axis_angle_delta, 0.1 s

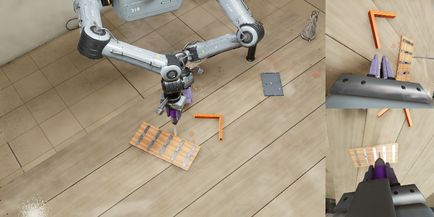R 469 -34 232, -1 0 -100, 67 74 0, 33. L 310 84 78, 62 0 -78, 60 -64 48, 10. Base. Camera 1356 -250 1563, -57 11 -81, 28 96 -7

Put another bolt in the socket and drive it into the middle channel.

right position: -0.9 -0.9 -0.7; rotation: 0.00 0.00 -1.00 23.0; gripper: 0.0
left position: -1.9 4.7 -0.1; rotation: -0.47 0.08 0.88 21.1
base: 0.0 0.0 0.0
